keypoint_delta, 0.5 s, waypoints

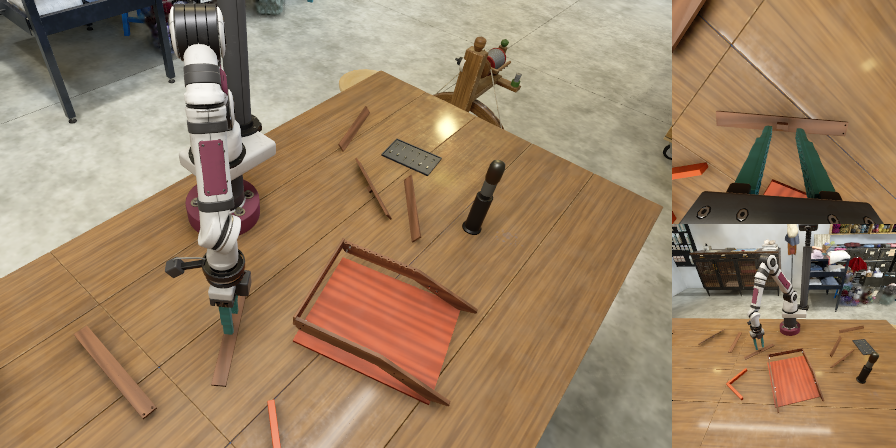R -134 785 491, 0 100 0, 5 0 100, 34. Camera 829, 6 72 69, 100 -8 0

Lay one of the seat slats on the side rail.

R498523497501501500500501500
